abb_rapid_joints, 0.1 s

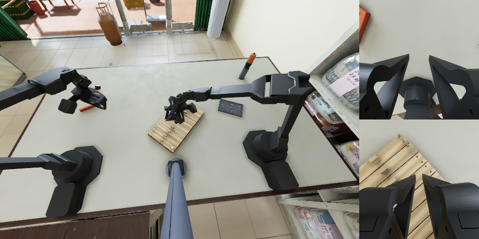R joints 62 24 94 28 38 -56, 255 26 63, -5 52 -85, 99 16 4, 11. L joints 28 -14 120 0 74 -1, 302 342 149, 1 0 -100, -49 -87 -1, 34. Head -6 60. Camera -94 -7 652, 50 -5 -87, -10 -100 0
T_ROB_R: MoveAbsJ [62.2,23.8,94.5,27.9,37.7,-56.4], vmax, fine, tool0;
T_ROB_R: g_MoveTo 11.1;
T_ROB_L: MoveAbsJ [28.2,-14.3,119.8,-0.4,74.1,-0.7], vmax, fine, tool0;
T_ROB_L: g_MoveTo 33.7;
Set_head [-5.6,60.0];

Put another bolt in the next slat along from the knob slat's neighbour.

T_ROB_R: MoveAbsJ [60.8,19.8,98.3,16.7,41.3,-48.5], vmax, fine, tool0;
T_ROB_R: g_MoveTo 11.2;
T_ROB_L: g_MoveTo 33.4;
